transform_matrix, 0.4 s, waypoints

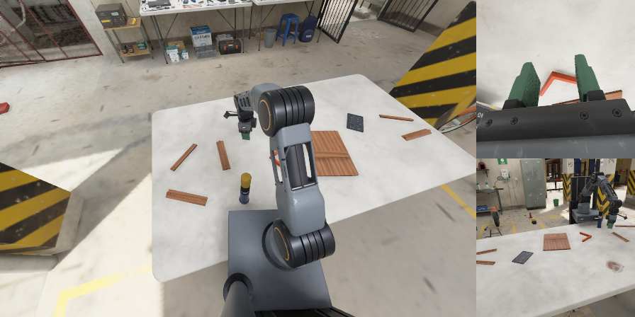R 558 101 132, -3 -12 -99, 96 -27 0, 48. Base. Camera 10 164 733, 55 -2 -83, -3 -100 0
matrix: 0.266 0.964 -0.031 0.558 0.956 -0.268 -0.118 0.101 -0.122 0.002 -0.993 0.132; gripper: 0.048
base: 0.000 0.000 0.000

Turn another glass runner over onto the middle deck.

matrix: 0.183 0.982 -0.047 0.555 0.978 -0.187 -0.094 0.109 -0.102 -0.029 -0.994 0.147; gripper: 0.047
